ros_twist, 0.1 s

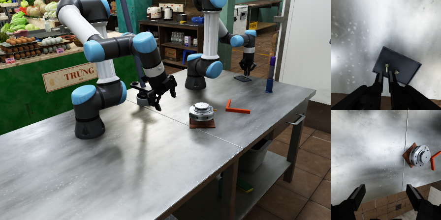R 463 -264 231, -1 34 -94, 1 94 34, 85. L 265 756 56, 1 -1 -100, -100 -7 -1, 11. Camera 1184 -959 673, -65 62 -43, 70 71 -4

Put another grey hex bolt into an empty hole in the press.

right_twist: {linear: {x: 0.000, y: -0.001, z: 0.000}, angular: {x: 0.00, y: 0.00, z: 0.00}}
right_gripper: {position: 0.085}
left_twist: {linear: {x: -0.006, y: 0.005, z: -0.022}, angular: {x: 0.00, y: 0.00, z: 0.00}}
left_gripper: {position: 0.011}
